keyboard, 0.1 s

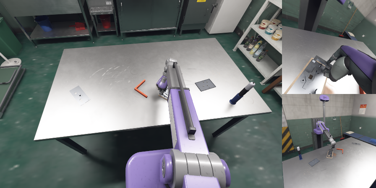R 177 844 606, 9 99 -6, -60 0 -80, 5, tips 16 30 122, 15 67 123, 7 32 70, -8 29 64, -17 31 56. Base. Head -6 55. Camera 894, 0 82 57, 100 0 0

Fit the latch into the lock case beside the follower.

> w2 x5
